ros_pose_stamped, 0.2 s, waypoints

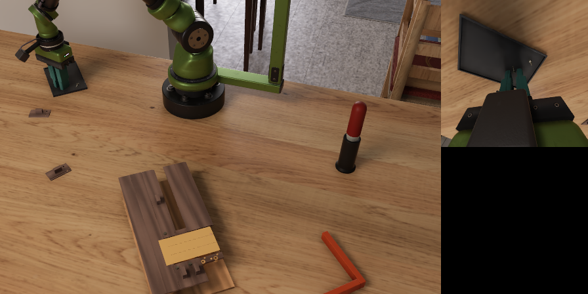R 56 -375 15, 0 0 -100, 24 97 0, 12. Camera 1050 395 856, -70 -21 -68, -29 96 1
pose: {position: {x: 0.0563, y: -0.3751, z: 0.0152}, orientation: {x: 0.121, y: 0.993, z: 0.001, w: 0.001}}
gripper: {position: 0.0122}

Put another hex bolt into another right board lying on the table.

pose: {position: {x: 0.0563, y: -0.3751, z: 0.0150}, orientation: {x: 0.126, y: 0.992, z: 0.002, w: 0.001}}
gripper: {position: 0.0002}
